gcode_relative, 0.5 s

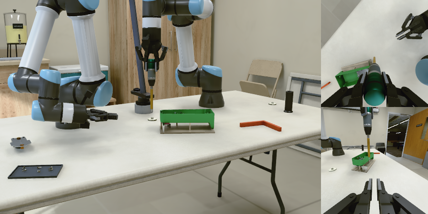R 399 -362 108, 23 96 -15, 97 -23 0, 10. L 414 -184 301, 2 -2 -100, -71 -71 1, 33. Camera 1699 -909 452, -84 50 -21, 51 86 0

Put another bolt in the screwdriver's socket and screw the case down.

T1 G91 G1 X-0.3 Y-2.3 Z0.6
T2 G91 G1 X-7.6 Y118.9 Z-6.6 A0.0 B0.0 C0.0 S23.0
